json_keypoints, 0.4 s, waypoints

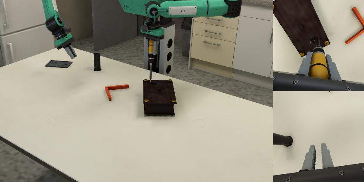R 539 -154 133, -17 49 -86, 98 19 -9, 14. L 476 346 257, 0 -1 -100, 0 -100 1, 30. Base. Camera 1821 1258 860, -71 -53 -45, -60 80 1
{"right": {"points": [559.7, -212.0, 236.2, 522.7, -156.7, 134.9, 555.6, -150.5, 131.9]}, "left": {"points": [475.5, 346.2, 376.6, 475.7, 320.6, 256.7, 475.7, 370.5, 256.5]}, "base": [0.0, 0.0, 0.000]}

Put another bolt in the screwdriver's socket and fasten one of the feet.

{"right": {"points": [504.7, -301.7, 210.8, 484.0, -292.9, 91.7, 517.6, -290.1, 90.8]}, "left": {"points": [475.7, 345.5, 377.8, 476.1, 324.7, 258.0, 476.1, 364.7, 257.7]}, "base": [0.0, -0.1, 0.000]}
